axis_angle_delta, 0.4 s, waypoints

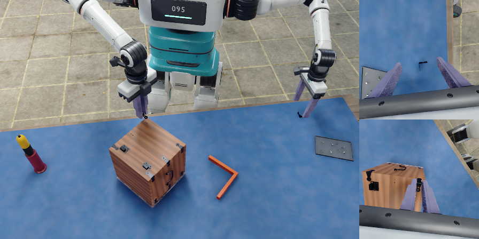R 482 -70 246, 1 0 -100, -86 51 0, 14. L 187 547 72, 5 -4 -100, -94 -33 -4, 90. Base. Camera 1166 181 1091, -62 -11 -78, -17 98 1

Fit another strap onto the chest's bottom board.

right position: 0.0 -0.1 -1.0; gripper: 0.9
base: 0.0 0.0 0.0
